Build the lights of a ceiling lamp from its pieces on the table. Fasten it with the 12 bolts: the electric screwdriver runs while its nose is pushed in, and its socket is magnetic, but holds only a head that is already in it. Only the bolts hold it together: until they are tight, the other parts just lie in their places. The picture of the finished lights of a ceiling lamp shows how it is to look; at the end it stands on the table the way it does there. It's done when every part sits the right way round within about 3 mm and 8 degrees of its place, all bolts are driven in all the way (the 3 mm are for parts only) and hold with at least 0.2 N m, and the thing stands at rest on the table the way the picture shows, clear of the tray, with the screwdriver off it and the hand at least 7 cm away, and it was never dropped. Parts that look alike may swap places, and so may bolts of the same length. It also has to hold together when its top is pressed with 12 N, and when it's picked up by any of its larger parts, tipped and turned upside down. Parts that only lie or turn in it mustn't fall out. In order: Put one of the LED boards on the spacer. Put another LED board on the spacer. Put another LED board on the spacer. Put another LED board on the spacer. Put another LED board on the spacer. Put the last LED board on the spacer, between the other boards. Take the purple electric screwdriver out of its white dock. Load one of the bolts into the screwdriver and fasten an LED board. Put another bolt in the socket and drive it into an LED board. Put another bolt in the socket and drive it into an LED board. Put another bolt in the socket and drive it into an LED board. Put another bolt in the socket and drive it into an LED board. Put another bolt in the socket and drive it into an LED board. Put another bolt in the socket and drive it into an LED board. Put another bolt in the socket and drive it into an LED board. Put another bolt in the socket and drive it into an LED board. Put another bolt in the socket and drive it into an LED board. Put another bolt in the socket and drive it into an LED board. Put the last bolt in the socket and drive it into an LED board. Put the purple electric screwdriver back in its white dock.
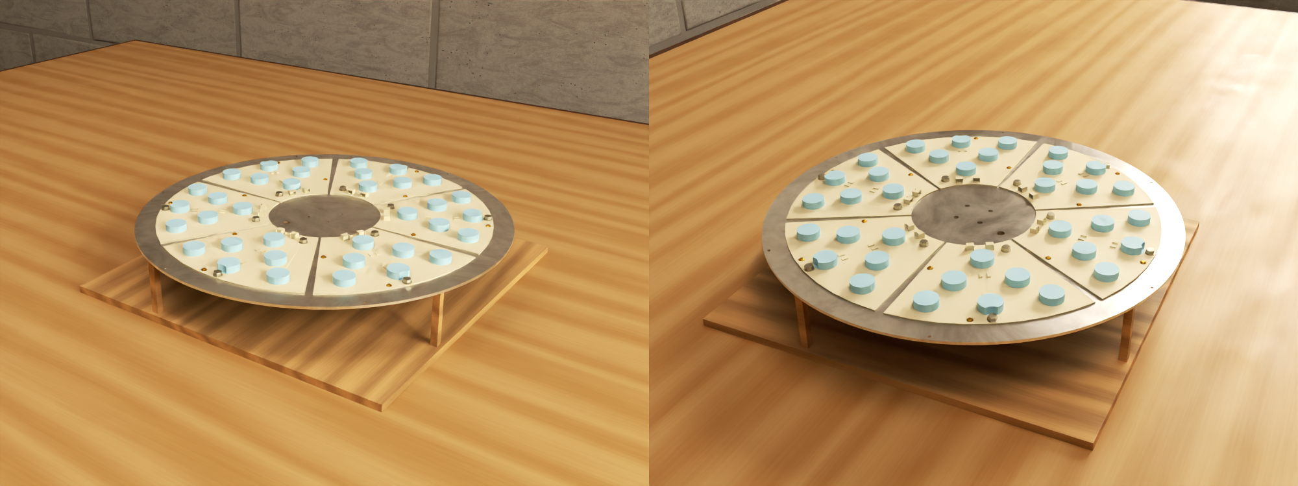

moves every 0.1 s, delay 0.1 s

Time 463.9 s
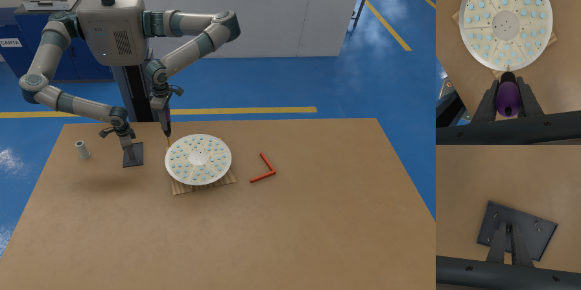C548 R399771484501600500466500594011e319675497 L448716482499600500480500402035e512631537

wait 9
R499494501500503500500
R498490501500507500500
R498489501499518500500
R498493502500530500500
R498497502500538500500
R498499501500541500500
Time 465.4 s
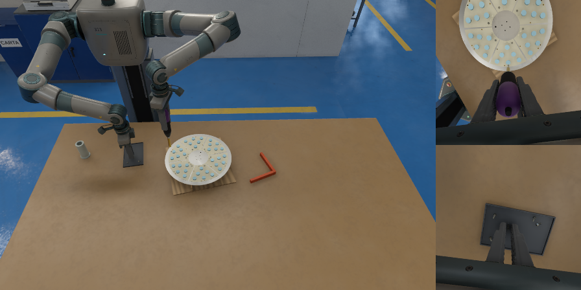C548 R398768484500600499484501599011e318674497 L448716483499600500480500402035e512631537

R498499500500541500500e500503501
R498499500500541500500
R497499500500541500500
R497500501500541500500
R497500501500541500500
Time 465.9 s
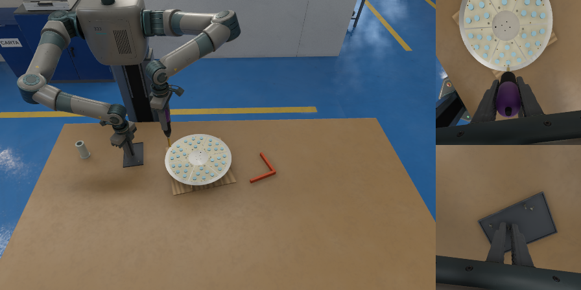C548 R398768484500600499545501589011e317675497 L448716483499600500480500402035e512630537

R498500501500541500500e500504500
R498499500500541500500
R498499500500542500500
R498498500500542500500
R498499501500541500500
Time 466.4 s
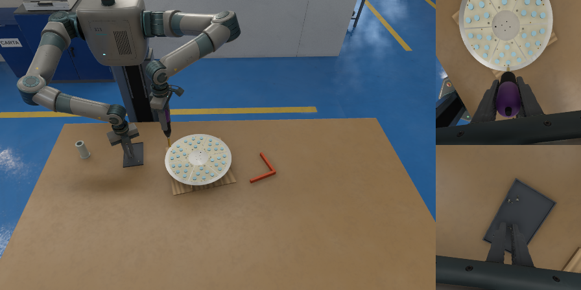C548 R397768484500600500589500545011e316677497 L448716482499600500480500402035e512631537

R497499500499541500500e499504501
R497499501499541500500
R497500500500541500500
R497500500500541500500
R497499500500542500500e499505501
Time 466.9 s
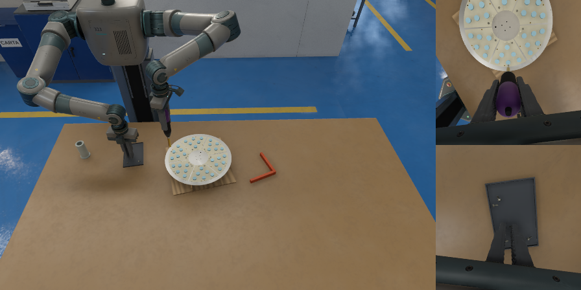C548 R397768484499600500598501483011e315679498 L448716483499600500480500402035e512631537

R498498500500542500500
R498499500500541500500
R497500501500541500500
R497500501499541500500e498506501
R498500502499540500500
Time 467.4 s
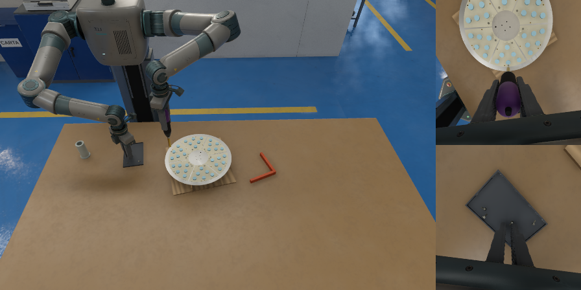C548 R396769483499600501569501427011e314682498 L448716483499600500480500402035e512631537

R498502501500530500500
R498505501500518499500
R499506501
R499504501
R500502501
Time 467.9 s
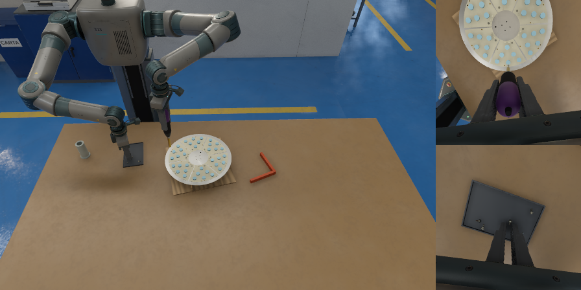C548 R395770483500600501534501406011e313685499 L448716482499600500480500402035e512631537

R500501501500500500500
R500501501
hold
hold
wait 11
R499500501500500500497
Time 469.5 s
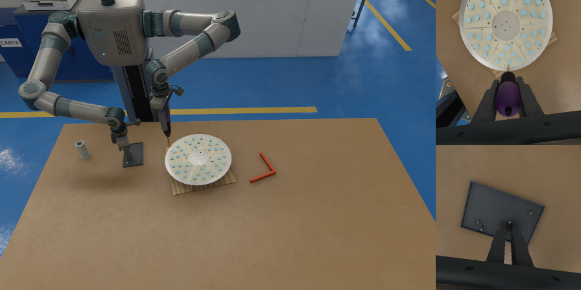C548 R395771483500600501534501406011e314685499 L448716483499600500480500402035e512631537

hold
R499501501500500500497
hold
R499500501500500500497
hold
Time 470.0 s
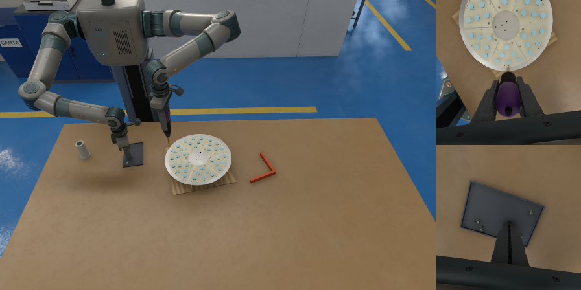C548 R395771483500600501534501406002e314685499 L448716483499600500480500402035e512631537

hold
R499500502500500500505
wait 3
R499499502
R499497502
R499493502
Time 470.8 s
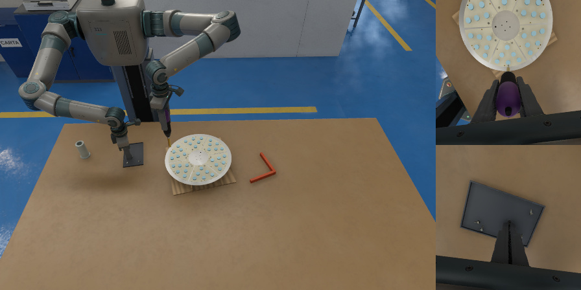C548 R395771483500600501533501406002e314685499 L448716482499600500480500402035e512631537

R499490501
R500489500
R500490500
hold
hold
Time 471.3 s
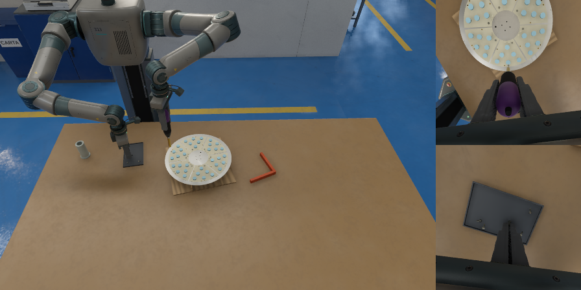C548 R396768483500600501534501406002e313684499 L448716483499600500480500402035e512631537

R499498501
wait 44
R499498501
R500494501500499499500 L495493502
R501489500501499497500e497494499 L491488504
R507483500504498493500 L486482508498495503500
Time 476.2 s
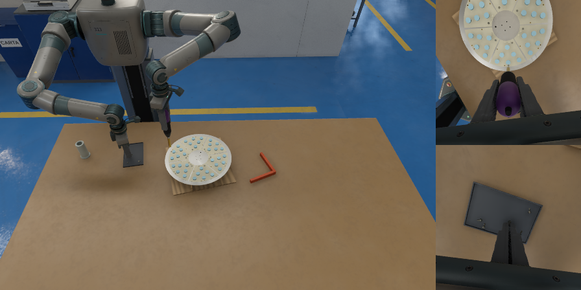C548 R396767483500600501534501406002e313683499 L448716483499600500480500402035e512631537

R514480501507497487500 L484478512496489507500
R524477502511495480500 L489479515494481514500
R532475504513493474500 L495482518493476519500
R539474503514492470500 L501488520493472522500e541520550
R541476502514492468500 L502492519495472524500
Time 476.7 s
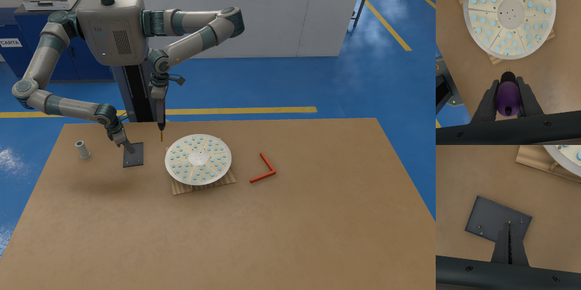C548 R403758483521597513540504408002e308684499 L443709487486599492500492400035e519631545

R539478501512494471500 L500497516497472525500
R533482500510496476500 L497502513498473526500
R525486501506497484500 L494508509499478522500
R517489502503498491500 L493513505500484517500
R510493502 L492513501501491510500
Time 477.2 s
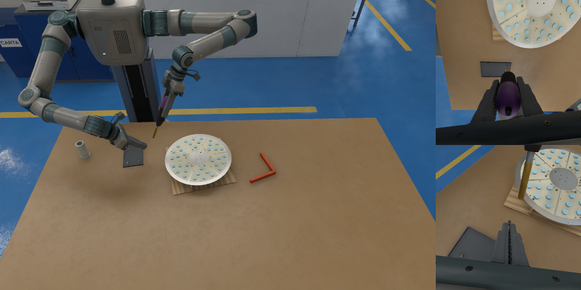C548 R419750483554578531549501413002e308696503 L443709494458587475543495410035e534644567

L493511498
L495506498
hold
hold
hold
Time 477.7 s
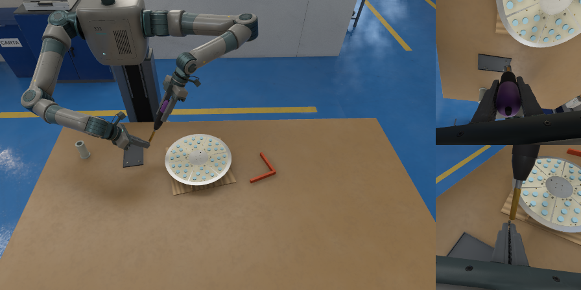C548 R422748483556576532550500413002e309697503 L441714493452584473550501414035e535647568

hold
hold
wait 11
R499498501
R499496500501500500500
R500493499
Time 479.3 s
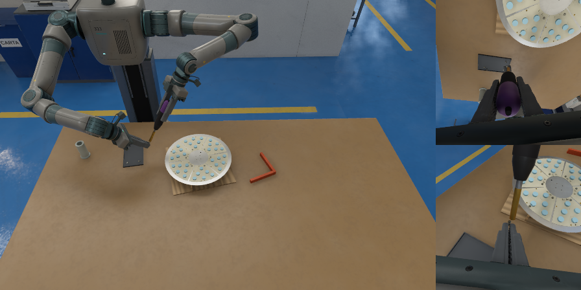C548 R422748483556576532550500413002e309697503 L441714493452584473550501414035e535647568

R500493499
R500493500
hold
hold
hold
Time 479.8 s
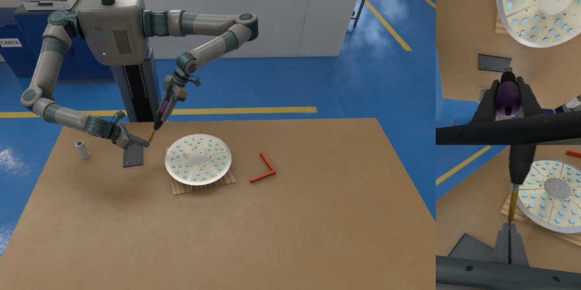C548 R422746482556576533550501413002e310696502 L441714493452584473550501414035e535647568

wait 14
R500498501
hold
hold
R500498501
hold
R501497502
hold
R500497502 L498497501499500501500
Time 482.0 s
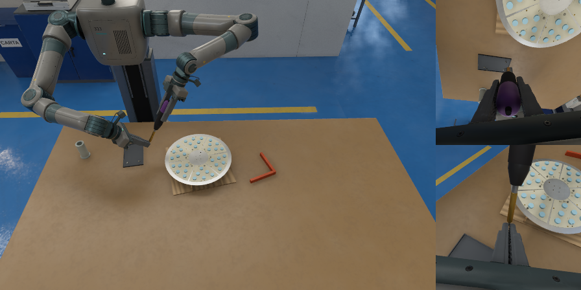C548 R423746482556576533550501413002e311696502 L441714493452584473550501414035e535647568

R499498502 L498497501e499497499
hold
hold
hold
hold
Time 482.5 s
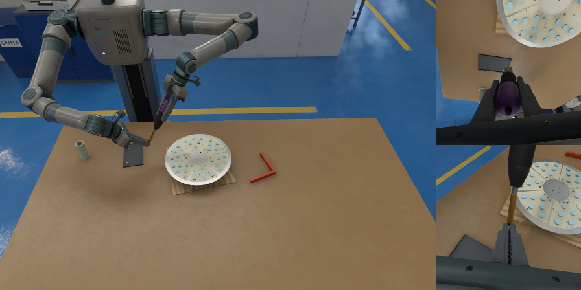C548 R423745483556576533550501413002e311695502 L441714493452584473550501414035e535646568

hold
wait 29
R500500502500500499515
R500500502500500499510
hold
hold
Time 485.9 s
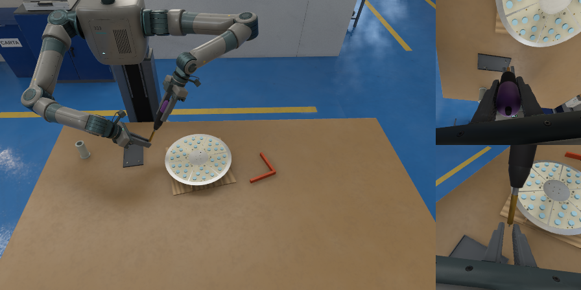C548 R423745483556576533550501413012e311695503 L441714493452583472550500414035e535646568

R495498499 L501496502
R490498497499499500500 L504491503
R481500498495495501500 L509488499501500498500
R472505503488489503500 L513488490502500495500
R465511509481481505503e480489497 L515491476505500492500
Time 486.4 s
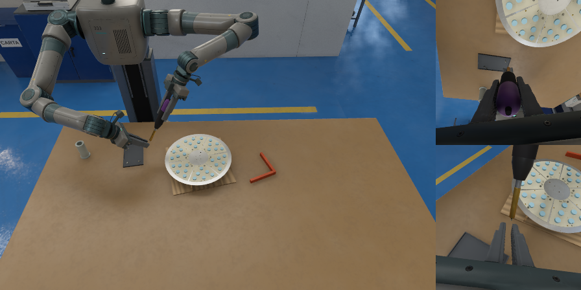C548 R421745482556576533552499414012e309695503 L443712493452583473550500414035e536646570

R464515514476475506500 L516496462507500487500e476478455
R467517517475471508496 L515499452509500483500
R470515518476468509500 L513501448510500480500
R473516518477467511500 L511502448511500480500e448473431
R475515518479466512500 L511503448511500480500
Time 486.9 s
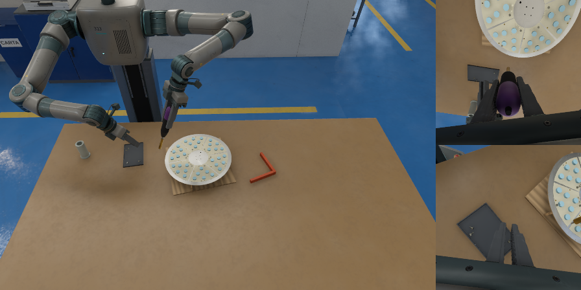C548 R407752488537590522580481442011e301690501 L450711476470594483550501413035e525637552

R475516520481466513500 L510505448510500481500
R474518519483465514500e513485495 L511510449508500483500
R474521519485466514500 L510516458506499487500
R475524518488469514500 L509518471503499492500
R480523516492477511500 L507517485
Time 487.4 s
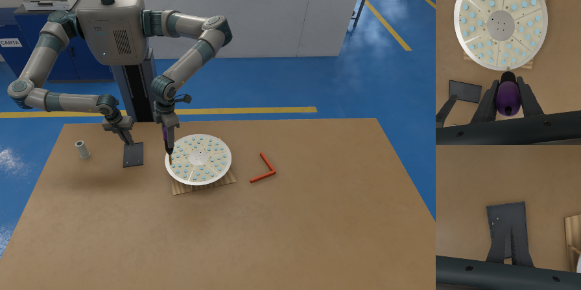C548 R396760496510599506599490496011e304683499 L454715454496600499550501413035e501632526

R488518510495487507500 L505513495
R494512505 L502508499e494505495
hold
R499502501 L498500501500500499500
L498497501
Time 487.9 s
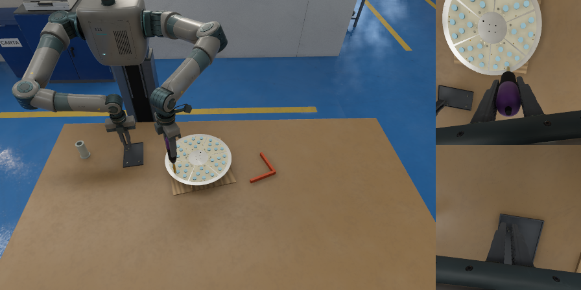C548 R391768500499600499598501517011e307685499 L456722449499600500550500414035e497635523

hold
hold
hold
hold
hold
